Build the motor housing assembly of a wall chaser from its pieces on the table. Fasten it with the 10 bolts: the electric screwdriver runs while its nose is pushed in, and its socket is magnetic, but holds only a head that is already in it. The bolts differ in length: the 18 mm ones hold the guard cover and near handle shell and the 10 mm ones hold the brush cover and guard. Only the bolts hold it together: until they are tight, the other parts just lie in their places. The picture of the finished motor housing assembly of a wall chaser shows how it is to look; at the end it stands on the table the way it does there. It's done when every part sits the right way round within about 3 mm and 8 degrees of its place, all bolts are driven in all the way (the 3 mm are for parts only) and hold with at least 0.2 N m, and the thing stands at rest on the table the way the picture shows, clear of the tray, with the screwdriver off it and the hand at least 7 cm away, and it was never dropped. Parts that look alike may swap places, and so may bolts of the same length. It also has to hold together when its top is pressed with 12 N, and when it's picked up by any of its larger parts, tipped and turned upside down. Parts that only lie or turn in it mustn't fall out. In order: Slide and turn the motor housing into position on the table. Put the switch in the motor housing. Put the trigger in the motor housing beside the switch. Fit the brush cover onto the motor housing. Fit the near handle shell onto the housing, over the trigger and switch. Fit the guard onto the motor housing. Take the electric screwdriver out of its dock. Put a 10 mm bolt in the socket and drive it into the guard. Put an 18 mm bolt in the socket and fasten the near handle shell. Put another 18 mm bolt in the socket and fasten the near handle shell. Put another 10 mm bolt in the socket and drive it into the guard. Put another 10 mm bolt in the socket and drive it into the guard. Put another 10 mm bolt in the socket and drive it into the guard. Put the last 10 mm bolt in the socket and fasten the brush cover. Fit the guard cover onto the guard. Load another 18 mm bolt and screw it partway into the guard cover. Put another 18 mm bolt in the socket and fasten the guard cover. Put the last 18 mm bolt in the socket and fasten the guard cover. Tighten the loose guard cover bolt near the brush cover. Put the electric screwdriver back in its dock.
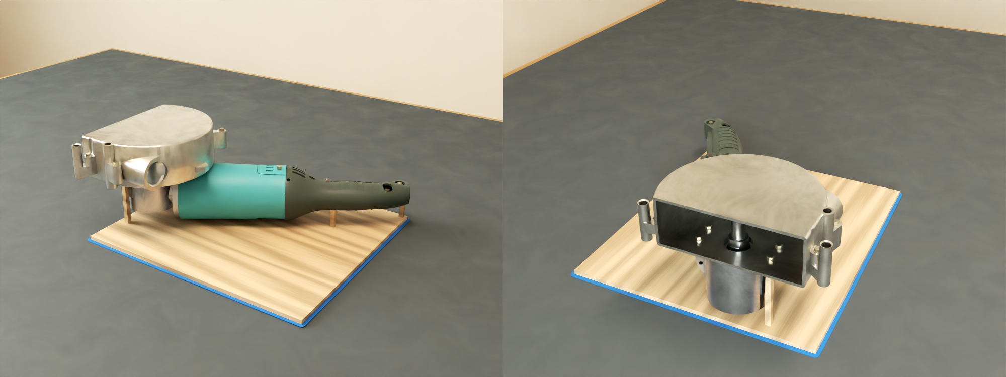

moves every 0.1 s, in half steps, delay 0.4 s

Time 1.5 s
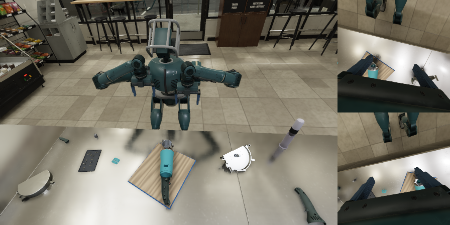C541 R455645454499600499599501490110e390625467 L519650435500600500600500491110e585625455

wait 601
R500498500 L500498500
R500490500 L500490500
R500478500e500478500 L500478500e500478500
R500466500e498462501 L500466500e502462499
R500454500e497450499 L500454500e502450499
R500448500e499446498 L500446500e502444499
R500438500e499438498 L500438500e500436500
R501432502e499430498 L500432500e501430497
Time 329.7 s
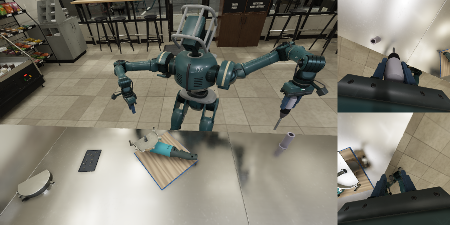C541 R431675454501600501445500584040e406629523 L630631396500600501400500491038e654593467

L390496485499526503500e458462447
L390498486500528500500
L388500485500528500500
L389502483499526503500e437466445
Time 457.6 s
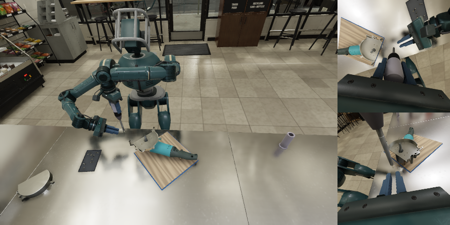C541 R412680413582556510511502401012e322652468 L423640415500600500423500564038e493598437

R401526442505510577500 L585486470
R405536438500510577500e540470444 L598492468e579500505
R412542437498510578500 L601494467
R417550439497510574500 L601496465e576500516
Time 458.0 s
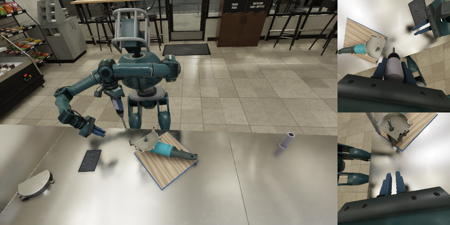C541 R392679406555583511506510401012e323644462 L429633413500600500423500564038e498596437

R425560442495510571500 L600502463e571494520
R443566452493508561500 L600506463
R461568463492504545500 L602508464
R476568476495502528500 L604512463
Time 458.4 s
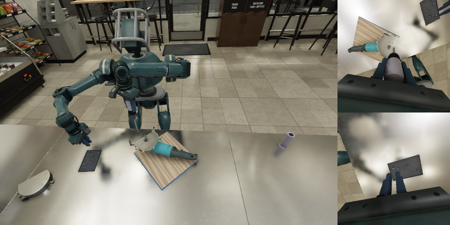C541 R372685393504599510492511401012e331638451 L448632406500600500423500564038e514596438

R487564486498500514500 L597512462
R495554494 L595512463e544514519
R499542498 L601514465
R502526499 L601516465
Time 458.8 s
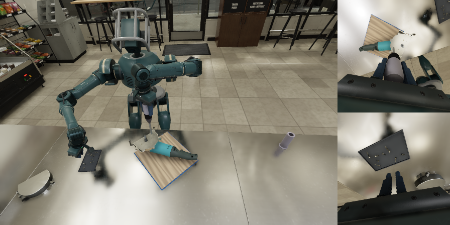C541 R360697383463593508483502401012e341640443 L470633399500600500423500564038e528597442

R500516500 L599522466
R500510500 L594528466
L588534466
L577538471
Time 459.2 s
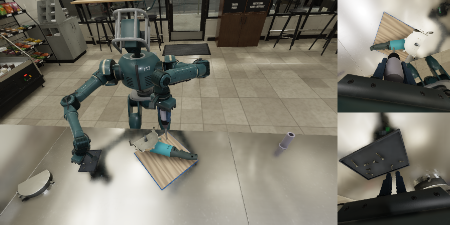C541 R358709381458590507483500401012e345645441 L491636391500600500423500564038e539601446

L562542476
L543542484
L529542491
L516538497
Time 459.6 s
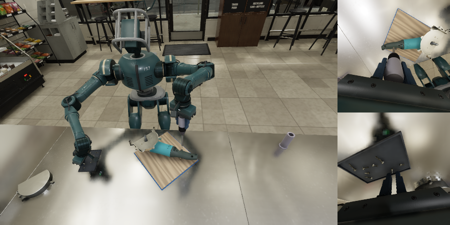C541 R358711381458590507483500401012e345646441 L511643383500600500423500564038e545606448

L506532499
L501520502
L499512503
hold
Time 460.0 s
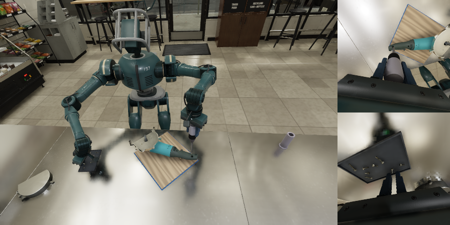C541 R358711381458590507483500401012e345646441 L522652380500600500423500564038e548611449

L500500500
hold
hold
hold
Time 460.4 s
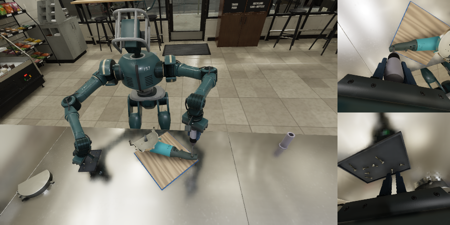C541 R358711381458590507483500401012e345646441 L523658380500600500423500564038e550613449

hold
hold
hold
hold
hold
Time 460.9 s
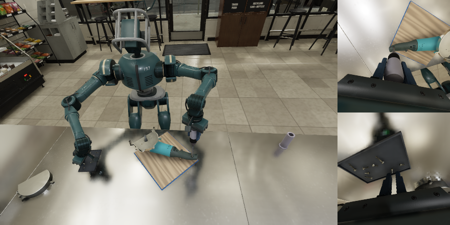C541 R358711381458590507483500401012e345646441 L523658380500600500423500564038e550614449

hold
hold
hold
hold
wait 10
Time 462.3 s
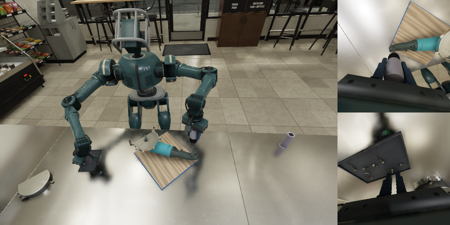C541 R358711381458590507483500401012e345646441 L523658380500600500423500564038e550614449

hold
hold
hold
hold
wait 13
